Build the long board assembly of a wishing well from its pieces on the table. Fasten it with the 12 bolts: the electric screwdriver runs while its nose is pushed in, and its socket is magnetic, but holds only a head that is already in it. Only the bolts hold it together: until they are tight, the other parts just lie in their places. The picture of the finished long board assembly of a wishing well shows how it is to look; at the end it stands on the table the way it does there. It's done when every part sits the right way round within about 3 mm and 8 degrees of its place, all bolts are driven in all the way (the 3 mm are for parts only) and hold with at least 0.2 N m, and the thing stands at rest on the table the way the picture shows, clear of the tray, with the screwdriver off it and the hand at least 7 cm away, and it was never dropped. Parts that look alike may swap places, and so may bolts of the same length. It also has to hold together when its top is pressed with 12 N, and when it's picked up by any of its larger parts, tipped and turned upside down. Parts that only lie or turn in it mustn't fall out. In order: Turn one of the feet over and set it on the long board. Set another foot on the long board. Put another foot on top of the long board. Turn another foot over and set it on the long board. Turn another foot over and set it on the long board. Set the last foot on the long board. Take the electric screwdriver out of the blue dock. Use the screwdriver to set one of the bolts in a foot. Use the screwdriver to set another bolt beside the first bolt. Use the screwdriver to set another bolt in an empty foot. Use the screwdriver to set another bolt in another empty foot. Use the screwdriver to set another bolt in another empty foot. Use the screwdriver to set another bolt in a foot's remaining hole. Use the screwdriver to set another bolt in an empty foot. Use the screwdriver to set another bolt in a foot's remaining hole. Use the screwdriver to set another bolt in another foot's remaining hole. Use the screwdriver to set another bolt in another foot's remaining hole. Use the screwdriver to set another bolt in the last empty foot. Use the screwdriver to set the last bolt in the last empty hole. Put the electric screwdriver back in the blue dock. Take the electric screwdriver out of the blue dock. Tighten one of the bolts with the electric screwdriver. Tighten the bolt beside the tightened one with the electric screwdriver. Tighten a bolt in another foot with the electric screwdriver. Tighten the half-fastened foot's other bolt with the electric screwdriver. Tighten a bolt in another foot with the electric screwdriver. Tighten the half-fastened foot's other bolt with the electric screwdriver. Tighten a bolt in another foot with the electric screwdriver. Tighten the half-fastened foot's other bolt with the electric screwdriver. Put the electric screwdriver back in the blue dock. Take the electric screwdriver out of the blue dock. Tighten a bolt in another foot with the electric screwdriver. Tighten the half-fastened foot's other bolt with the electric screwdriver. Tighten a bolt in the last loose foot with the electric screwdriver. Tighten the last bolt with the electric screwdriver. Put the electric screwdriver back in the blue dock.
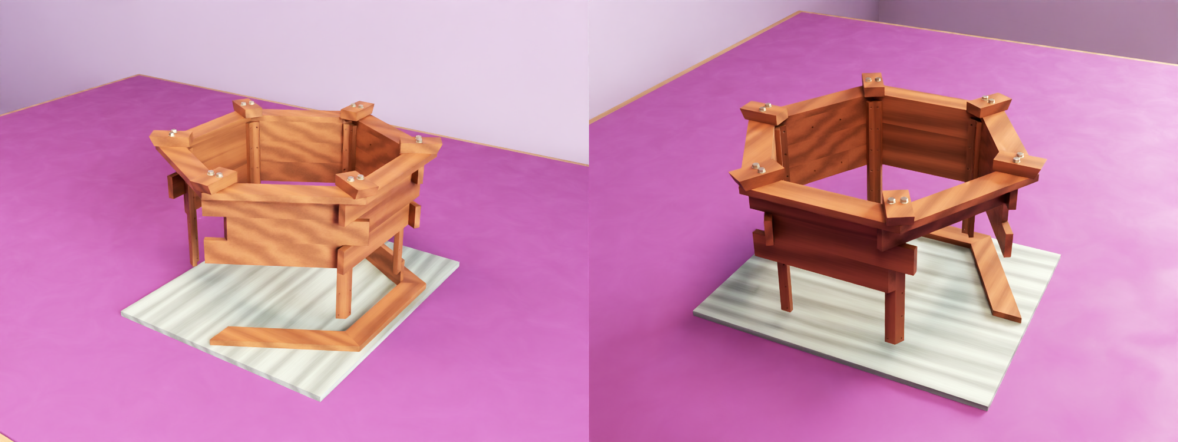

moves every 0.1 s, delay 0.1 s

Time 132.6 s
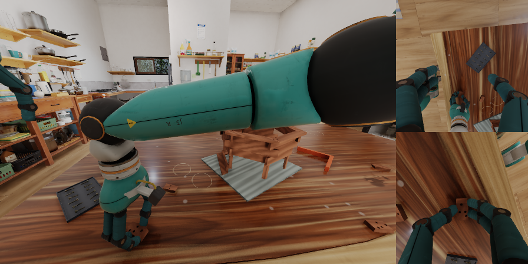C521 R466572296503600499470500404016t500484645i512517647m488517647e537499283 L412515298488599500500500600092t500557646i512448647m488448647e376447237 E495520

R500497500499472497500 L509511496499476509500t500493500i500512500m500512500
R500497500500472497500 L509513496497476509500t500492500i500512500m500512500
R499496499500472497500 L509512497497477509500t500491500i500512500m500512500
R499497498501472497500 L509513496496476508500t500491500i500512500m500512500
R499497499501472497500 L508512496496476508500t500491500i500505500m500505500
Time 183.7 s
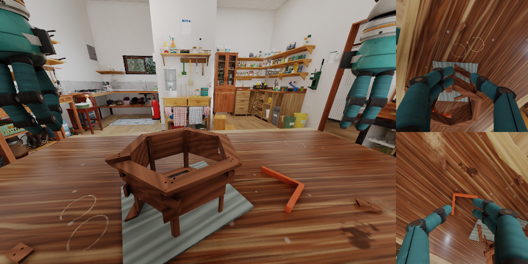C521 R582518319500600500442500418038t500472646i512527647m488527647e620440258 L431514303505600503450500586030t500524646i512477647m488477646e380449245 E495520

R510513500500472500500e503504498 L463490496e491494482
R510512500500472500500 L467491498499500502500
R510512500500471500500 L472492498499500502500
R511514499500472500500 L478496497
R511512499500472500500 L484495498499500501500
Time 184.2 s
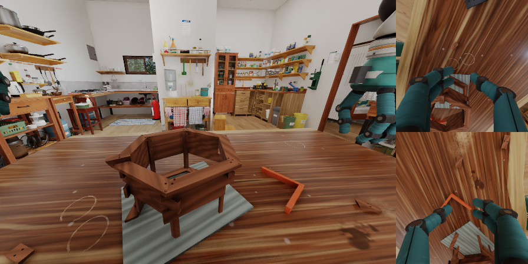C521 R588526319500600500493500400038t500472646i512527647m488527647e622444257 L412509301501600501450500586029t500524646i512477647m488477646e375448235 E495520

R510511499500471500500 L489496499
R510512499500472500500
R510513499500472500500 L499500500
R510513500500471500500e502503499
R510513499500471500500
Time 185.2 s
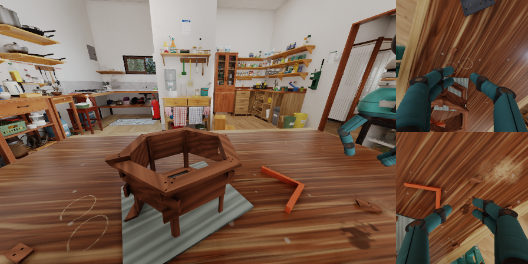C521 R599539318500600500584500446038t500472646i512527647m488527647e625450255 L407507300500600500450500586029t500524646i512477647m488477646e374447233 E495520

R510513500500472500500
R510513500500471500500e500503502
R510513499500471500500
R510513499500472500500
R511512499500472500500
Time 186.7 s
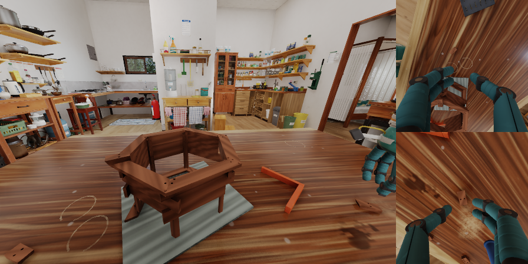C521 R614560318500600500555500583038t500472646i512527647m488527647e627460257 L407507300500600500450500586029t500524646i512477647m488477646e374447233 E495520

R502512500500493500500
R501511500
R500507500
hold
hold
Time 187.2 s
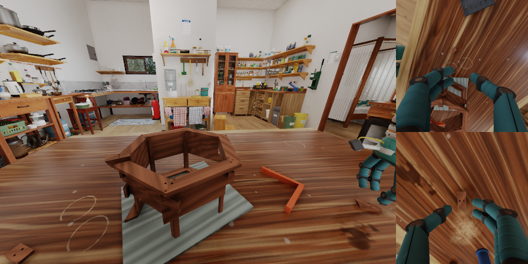C521 R615566318500600500544500590038t500472646i512527647m488527647e626463258 L407507300500600500450500586029t500524646i512477647m488477646e374447233 E495520

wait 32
Rt500503500i500496500m500496500
R500505500t500505499i500496499m500496499
R500511499t500509497i500493498m500492498
R499515500501500501500t500501500i500499500m500499500
R499517500
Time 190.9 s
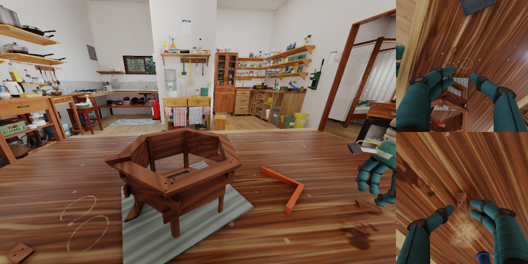C521 R615569318500600500544500590027t500478644i512522646m488522646e626464259 L407507300500600500450500586029t500524646i512477647m488477646e374447233 E495520

R499516500
R500513500m500501500
R500509501
R500508500
hold
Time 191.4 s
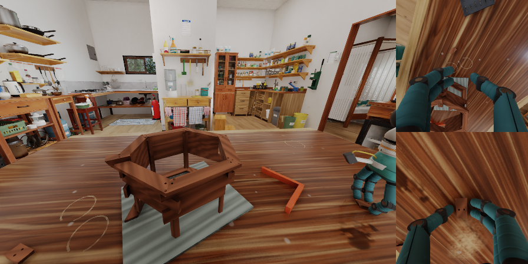C521 R615576318499600501544500590031t500476646i512524647m488523647e625469261 L407507300500600500450500586029t500524646i512477647m488477646e374447233 E495520

hold
Rt500504500i500496500m500497500
Rt500505500i500495500m500495500
Ri500494500
Rt500506500i500494500m500495500
Rt500506500i500494500m500495500
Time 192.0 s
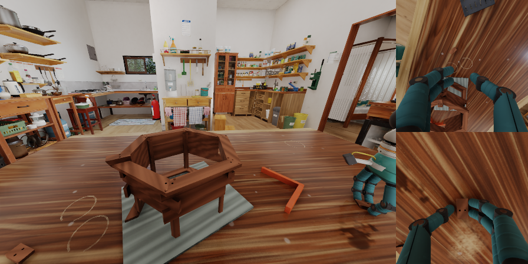C521 R615576318499600500544500590025t500477646i512519647m488519647e625469261 L407507300500600500450500586029t500524646i512477647m488477646e374448233 E495520

Rt500507500i500494500m500495500
Rt500507499i500494500m500495500
Rt500506499i500494500m500495500
Rt500506498i500497499m500498499
Rt500512496i500495497m500495498
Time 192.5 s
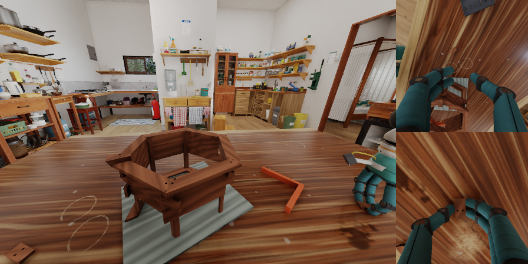C521 R615576317499600500544501590019t500478647i512513648m488514647e625469261 L407507300500600500450500586029t500524646i512477647m488477646e374448233 E495520

Rt500517493i500491495m500492496
Rt500518493m500491496
Rt500516494i500490496
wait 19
Rm500490496
R501500501t500514496i500491497m500491497
R499490501500502500500t500511496i500492497m500493497
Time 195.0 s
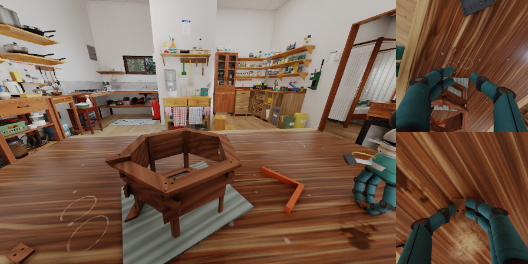C521 R615576318499600500544500590017t500480646i512513646m488514646e625469261 L407507300500600500450500586029t500524646i512477647m488477646e374447233 E495520

R495478502500505500500t500510497i500493498m500494498
R486468503500513500500t500509497i500494498m500495498
R476464504500520500500t500508497e498477499
R465466505500524500500t500507498i500495498m500495498
R459470506500525500500
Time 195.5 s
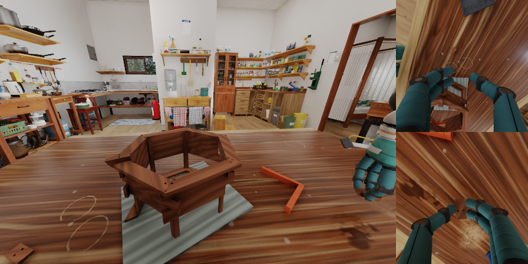C521 R609564319499600501560500580017t500480646i512514647m488515646e625462260 L407507300500600500450500586029t500524646i512477647m488477646e374447233 E495520

R457473506499525500500t500506498
R458474506499525500500
R458473507500526500500m500496498
R457472508500526500500
R457471508500526500500m500496499e480485516
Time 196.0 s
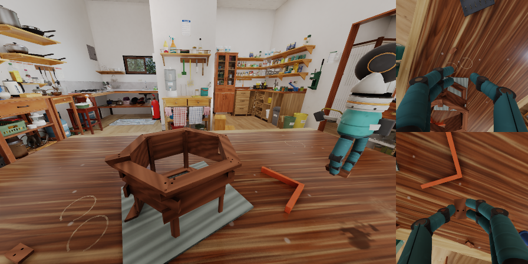C521 R586548322500600501590500544018t500480646i512514647m488514646e619454264 L407507300500600500450500586029t500524646i512477647m488477646e374447233 E495520

R457472508499526500500
R457472507499526500500
R457472506500525500500
R456472506500525500500
R456474506500526501500
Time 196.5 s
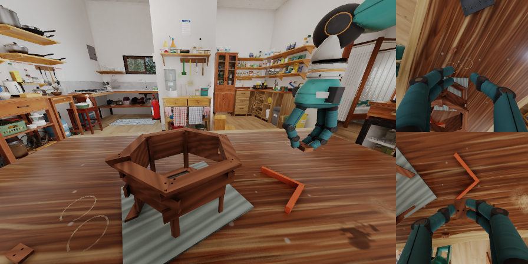C521 R562532325500600501600500498018t500480646i512514647m488515646e608447272 L407507300500600500450500586029t500524646i512477647m488477646e374447233 E495520

R455478507500526501500e469486515
R453481508500525500500
R451486507500525500500
R450490507500526500500
R451495507500525500500
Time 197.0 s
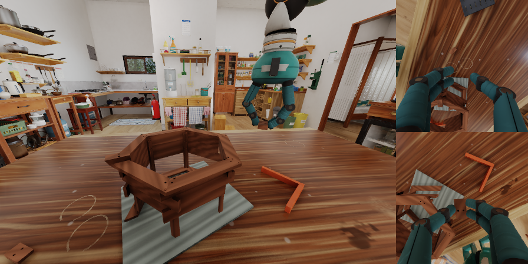C521 R537521329500600500587500451018t500480646i512514647m488515646e590440280 L407507300500600500450500586029t500524646i512477647m488477646e374447233 E495520

R451498508500524500500
R456501507500522500500
R461505505500520500500e462503507
R470510504501516501500
R478515504501513501500
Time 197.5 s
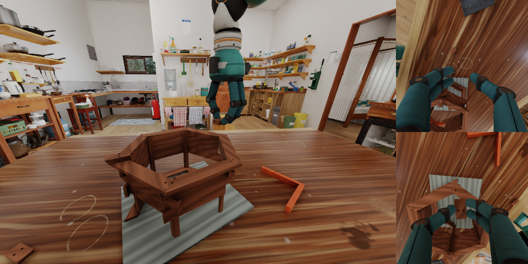C521 R512520332501600500559499419018t500480646i512514647m488515646e568441287 L407507300500600500450500586029t500524646i512477647m488477646e374447233 E495520

R489518502500507500500 L500501500
R496515501500502500500
R499508501
hold
hold
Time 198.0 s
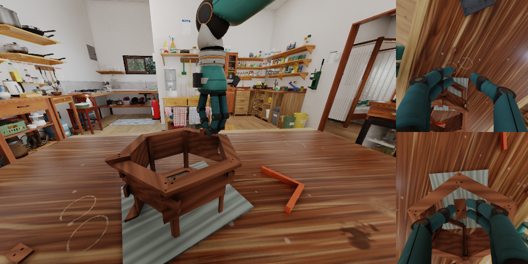C521 R506527333500600500549500413018t500480646i512514647m488515646e561446288 L407507300500600500450500586029t500524646i512477647m488477646e374447233 E495520

hold
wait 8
Rm500495498
hold
hold
hold
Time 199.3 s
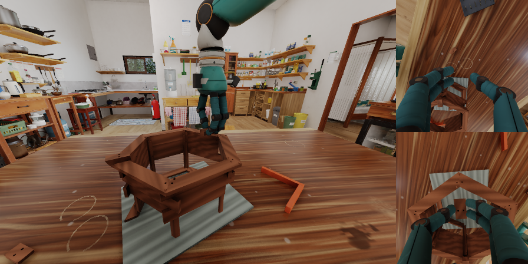C521 R506527333500600500549500413017t500480646i512514647m488515646e561446288 L407507300500600500450500586029t500524646i512477647m488477646e374447233 E495520

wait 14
R503501501
R509501504t500505499m500496499
R514502508
R517502510
R518502510i500496499
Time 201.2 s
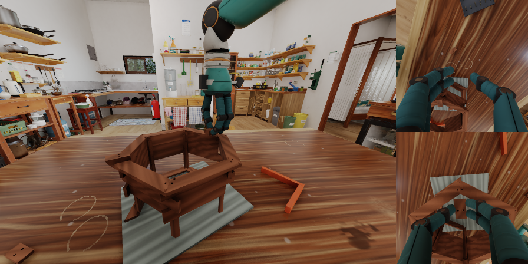C521 R510528335500600500549500413018t500479646i512514647m488515646e563446288 L407507300500600500450500586029t500524646i512477647m488477646e374447233 E495520

R516502509501501500500m500497499
R512505507
R507507504
R503507502
R500504501
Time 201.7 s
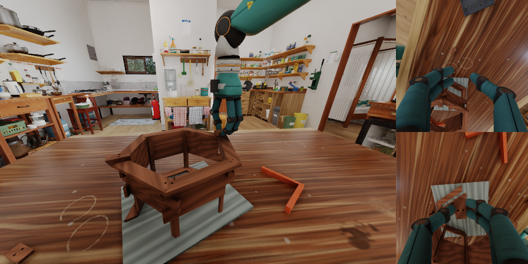C521 R517531339500600501548501412018t500480646i512514647m488515646e567448289 L407507300500600500450500586029t500524646i512477647m488477646e374447233 E495520

R499503500
R500502500
hold
R500501500
Rt500503499i500498499m500498499
R500501499t500499500i500499500m500499500
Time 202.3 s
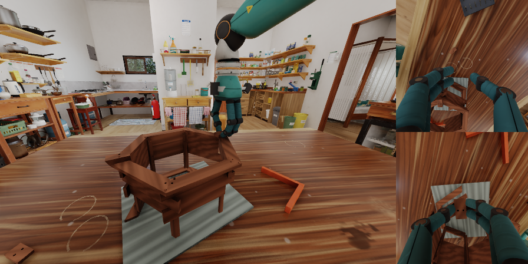C521 R517532339500600501548501412018t500480646i512514647m488515646e567449289 L407507300500600500450500586029t500524646i512477647m488477646e374447233 E495520

Rt500498500i500502500m500501500
Rt500497500i500503500m500503500
Rt500496500i500504500m500504500
Rt500494500i500508500m500507500
Rt500497499m500506500
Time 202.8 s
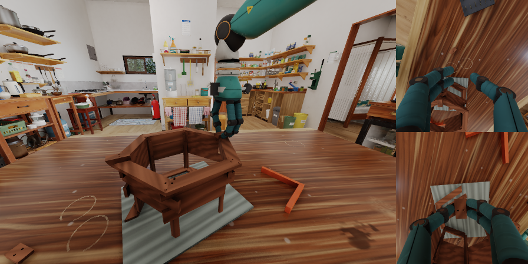C521 R517532339500600501548501412024t500477647i512517647m488517646e567449289 L407507300500600500450500586029t500524646i512477647m488477646e374447233 E495520

Rt500500499
hold
Rm500501500
Rt500501500
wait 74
R500498500
R502489499498497501500
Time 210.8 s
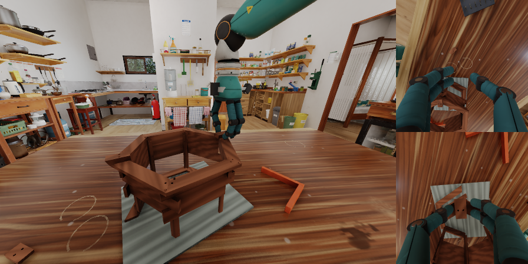C521 R517532339500600501548501412031t500475646i512524647m488523647e567449289 L407507300500600500450500586029t500524646i512477647m488477646e374447233 E495520

R505480498497494503500
R511477494494487505500
R518479489492481507500t500497500i500503500m500504500
R526486485491478510500
R531494481492476512500
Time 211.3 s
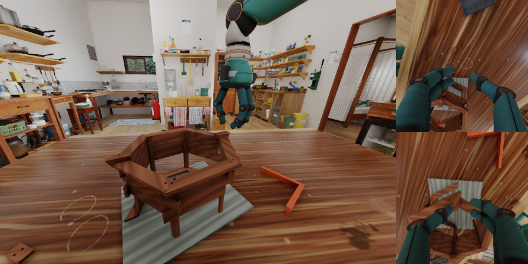C521 R521523336494600492564498423032t500475646i512524647m488524647e574447287 L407507300500600500450500586029t500524646i512477647m488477646e374447233 E495520

R533500479493476513500
R534502478495477514500e539508487
R536505478497477515500
R537507477499477516500
R539512475502477517500
